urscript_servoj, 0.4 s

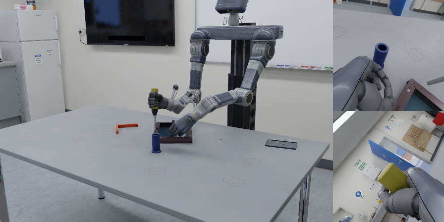R joints -2 17 -14 70 51 33 43, 661 -140 244, 84 46 29, 44 -89 15, 0, tips 36 64 102, 20 35 71, 5 34 71, -9 29 68, -21 28 66. L joints -12 42 6 47 39 -55 11, 647 -37 79, -14 -74 -65, -99 4 15, 0, tips 17 -41 107, 19 -51 108, 6 -44 69, -10 -42 61, -21 -40 55. Torso joints 586. Base. Camera 1998 937 602, -78 -58 -24, -59 81 -2
servoj([-0.0267, 0.2974, -0.2502, 1.2211, 0.8916, 0.5835, 0.7500]) # right
rq_move(255) # right
set_thumb([0.036, 0.064, 0.102]) # right
set_index([0.020, 0.035, 0.071]) # right
set_middle([0.005, 0.034, 0.071]) # right
set_ring([-0.009, 0.029, 0.068]) # right
set_little([-0.021, 0.028, 0.066]) # right
servoj([-0.2064, 0.7290, 0.1033, 0.8244, 0.6742, -0.9556, 0.1933]) # left
rq_move(255) # left
set_thumb([0.017, -0.041, 0.107]) # left
set_index([0.019, -0.051, 0.108]) # left
set_middle([0.006, -0.044, 0.069]) # left
set_ring([-0.010, -0.042, 0.061]) # left
set_little([-0.021, -0.040, 0.055]) # left
set_torso([0.586])
set_base([0.000, 0.000, 0.0000])

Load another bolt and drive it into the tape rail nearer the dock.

servoj([0.0064, 0.2886, -0.2905, 1.1497, 0.7981, 0.6733, 0.8849]) # right
set_thumb([0.033, 0.074, 0.096]) # right
set_index([0.022, 0.044, 0.053]) # right
set_middle([0.005, 0.045, 0.056]) # right
set_ring([-0.010, 0.043, 0.052]) # right
set_little([-0.022, 0.041, 0.045]) # right
servoj([-0.2055, 0.7282, 0.1043, 0.8250, 0.6759, -0.9554, 0.1910]) # left
set_thumb([0.018, -0.043, 0.105]) # left
set_index([0.020, -0.048, 0.106]) # left
set_middle([0.006, -0.044, 0.068]) # left
set_ring([-0.010, -0.042, 0.060]) # left
set_base([0.000, 0.000, -0.0001])
